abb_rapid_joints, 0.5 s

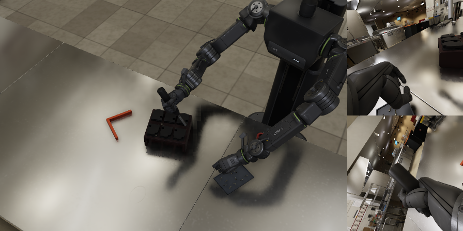R joints 49 21 -35 79 4 -30 147, 755 -121 321, 68 71 19, 72 -61 -33, 0, tips 30 55 85, 16 30 60, 4 28 60, -7 25 56, -18 24 55. L joints 95 17 -146 61 41 12 112, 673 88 71, -3 -45 -89, -96 25 -10, 2, tips 14 -29 90, 15 -50 92, 5 -36 62, -8 -34 55, -18 -33 50. Torso joints 698. Base. Camera 1361 515 1326, -45 -46 -76, -71 71 0
T_ROB_R: MoveAbsJ [49.3,20.7,-34.9,79.3,3.7,-29.7,147.2], vmax, fine, tool0;
T_ROB_R: g_MoveTo 0.0;
T_ROB_R: Set_thumb [30.0,55.2,84.9];
T_ROB_R: Set_index [16.4,29.7,59.7];
T_ROB_R: Set_middle [4.5,28.5,59.6];
T_ROB_R: Set_ring [-7.4,24.8,56.4];
T_ROB_R: Set_little [-17.9,23.9,55.0];
T_ROB_L: MoveAbsJ [95.0,16.5,-146.3,61.2,41.3,11.8,112.2], vmax, fine, tool0;
T_ROB_L: g_MoveTo 2.0;
T_ROB_L: Set_thumb [14.4,-28.7,90.3];
T_ROB_L: Set_index [15.1,-50.2,91.6];
T_ROB_L: Set_middle [5.4,-36.3,62.3];
T_ROB_L: Set_ring [-8.2,-33.9,55.2];
T_ROB_L: Set_little [-18.0,-32.6,49.8];
Set_torso [697.6];
Set_base [0.0,0.0,0.0];

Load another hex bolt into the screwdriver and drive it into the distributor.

T_ROB_R: MoveAbsJ [41.7,8.3,-29.7,80.0,1.5,-36.5,155.5], vmax, fine, tool0;
T_ROB_R: Set_thumb [28.2,59.5,82.2];
T_ROB_R: Set_index [17.4,37.7,46.7];
T_ROB_R: Set_middle [4.2,37.4,48.5];
T_ROB_R: Set_ring [-8.5,36.6,43.2];
T_ROB_R: Set_little [-18.3,34.0,38.0];
T_ROB_L: MoveAbsJ [86.6,11.3,-147.6,39.2,14.6,26.8,117.6], vmax, fine, tool0;
T_ROB_L: Set_thumb [14.5,-28.7,90.3];
T_ROB_L: Set_index [14.9,-50.0,91.4];
T_ROB_L: Set_middle [5.3,-36.4,62.5];
T_ROB_L: Set_ring [-8.3,-33.9,55.3];
T_ROB_L: Set_little [-17.7,-32.6,49.7];
Set_base [0.1,0.0,0.0];
